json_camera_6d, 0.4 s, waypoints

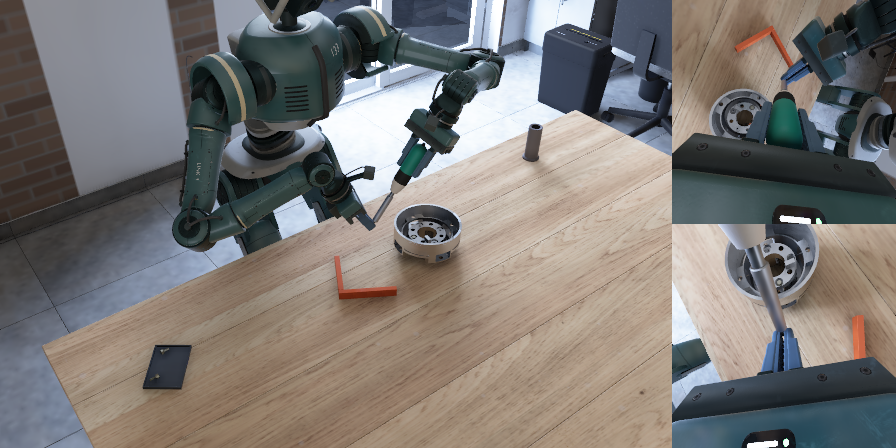R 77 -2 1677, 55 56 62, 27 58 -77, 4. L 166 -130 1611, -47 77 43, -70 -62 34, 34. Base. Camera 1130, -2 -79 -61
{"right": {"position": [0.077, -0.002, 1.677], "rotation": [0.791, -0.588, -0.172, 0.267, 0.583, -0.767], "gripper": 0.004}, "left": {"position": [0.166, -0.130, 1.611], "rotation": [-0.533, 0.143, -0.834, -0.704, -0.621, 0.344], "gripper": 0.034}, "base": [0.000, 0.000, 0.000]}

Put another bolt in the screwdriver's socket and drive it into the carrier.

{"right": {"position": [0.077, -0.002, 1.678], "rotation": [0.791, -0.587, -0.170, 0.268, 0.583, -0.767], "gripper": 0.000}, "left": {"position": [0.166, -0.130, 1.610], "rotation": [-0.704, -0.024, -0.709, -0.538, -0.633, 0.556], "gripper": 0.015}, "base": [0.000, 0.000, 0.000]}
